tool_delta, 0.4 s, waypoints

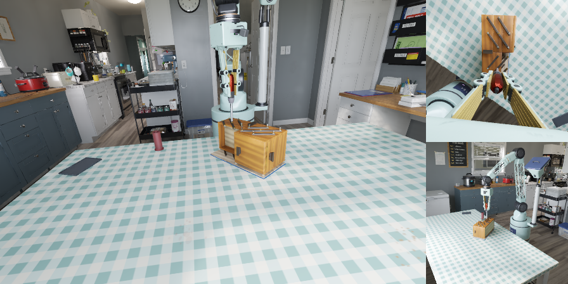R 66 134 850, 1 100 0, -81 1 -59, 27. Base. Camera 430, -2 39 92, 100 6 0

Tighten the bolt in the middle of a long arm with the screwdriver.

R499500504499500500473
